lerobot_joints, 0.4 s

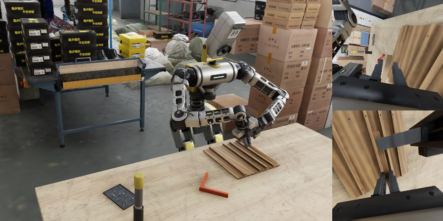R joints 59 31 -60 96 78 -84 57, 457 -50 122, 1 42 -91, 2 91 42, 10. L joints 54 41 -78 106 109 -33 -146, 383 -36 119, -2 -91 -42, 0 42 -91, 26. Torso joints 383. Base. Camera 1459 -1154 897, -79 47 -39, 50 87 5
{"right_j1.pos": 58.6, "right_j2.pos": 30.6, "right_j3.pos": -59.6, "right_j4.pos": 96.4, "right_j5.pos": 77.9, "right_j6.pos": -83.6, "right_j7.pos": 57.3, "right_grip.pos": 9, "left_j1.pos": 53.6, "left_j2.pos": 40.7, "left_j3.pos": -77.8, "left_j4.pos": 106.4, "left_j5.pos": 109.4, "left_j6.pos": -33.3, "left_j7.pos": -145.8, "left_grip.pos": 23, "t1.pos": 382.9, "forward.pos": 0.0, "left.pos": 0.0, "turn_left.pos": 0.0}

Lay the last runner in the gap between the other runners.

{"right_j1.pos": 58.6, "right_j2.pos": 30.6, "right_j3.pos": -59.6, "right_j4.pos": 96.4, "right_j5.pos": 77.9, "right_j6.pos": -83.6, "right_j7.pos": 57.1, "right_grip.pos": 0, "left_j1.pos": 53.3, "left_j2.pos": 42.6, "left_j3.pos": -76.5, "left_j4.pos": 107.4, "left_j5.pos": 110.7, "left_j6.pos": -34.6, "left_j7.pos": -146.8, "left_grip.pos": 25, "t1.pos": 382.9, "forward.pos": 0.0, "left.pos": 0.0, "turn_left.pos": 0.0}
